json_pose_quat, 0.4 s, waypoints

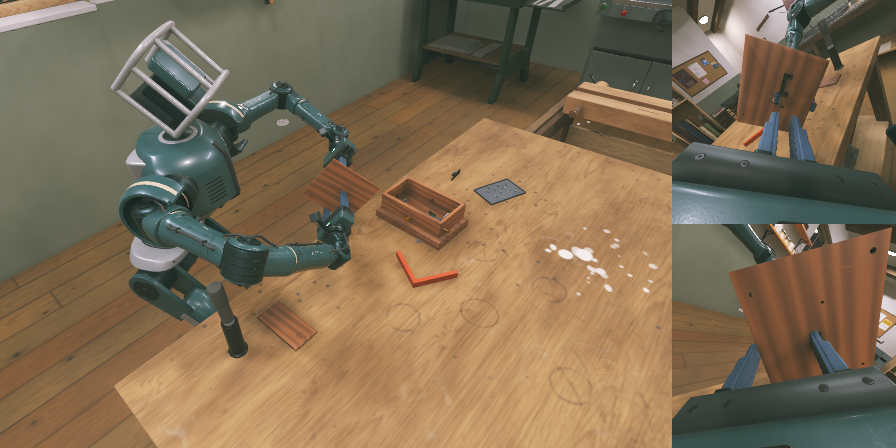R 436 33 140, -16 99 3, 64 8 76, 69. L 435 144 169, 15 -99 -7, -68 -5 -73, 15. Base. Camera 622 -948 905, -14 75 -65, 99 15 -5
{"right": {"position": [0.436, 0.033, 0.140], "rotation": [0.301, -0.186, -0.671, -0.652], "gripper": 0.069}, "left": {"position": [0.435, 0.144, 0.169], "rotation": [0.200, 0.319, -0.659, 0.652], "gripper": 0.015}, "base": [0.000, 0.000, 0.000]}

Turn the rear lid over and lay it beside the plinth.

{"right": {"position": [0.429, 0.064, 0.142], "rotation": [0.317, -0.202, -0.653, -0.658], "gripper": 0.059}, "left": {"position": [0.437, 0.131, 0.169], "rotation": [0.203, 0.318, -0.657, 0.653]}}
